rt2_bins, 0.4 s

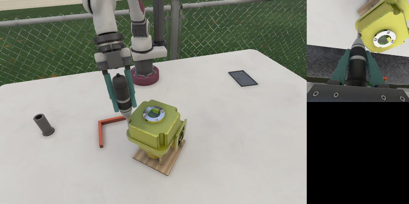R 521 -134 265, 42 6 -90, -8 100 2, 35. Camera 866 -125 561, -74 15 -65, 22 97 -4

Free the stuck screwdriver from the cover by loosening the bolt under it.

0 128 127 128 128 128 128 255
